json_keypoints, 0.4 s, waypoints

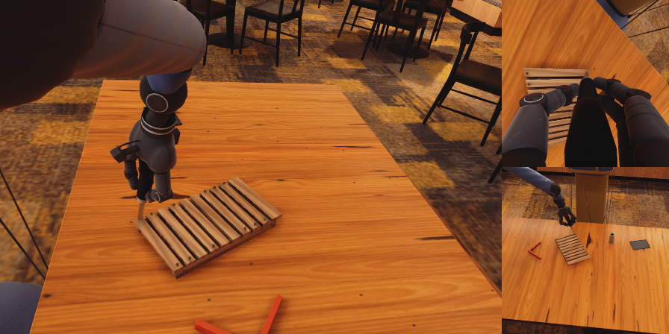R 547 -137 160, -16 23 -96, -48 83 28, 17, tips 0 -20 175, 15 22 178, -15 17 176. Base. Camera 592 -812 708, 20 79 -58, 98 -18 10
{"arm": {"points": [566.0, -164.9, 275.2, 556.1, -152.5, 154.8, 538.4, -121.7, 165.1], "thumb": [0.0, -19.8, 175.1], "index": [15.2, 22.1, 177.8], "middle": [-15.2, 17.3, 176.4]}, "base": [0.0, 0.0, 0.000]}

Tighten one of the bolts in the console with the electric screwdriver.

{"arm": {"points": [565.4, -164.0, 270.9, 552.0, -145.5, 152.6, 541.4, -127.0, 158.8], "thumb": [0.0, -0.6, 166.9], "index": [15.2, 4.0, 171.4], "middle": [-15.2, 5.6, 172.0]}}
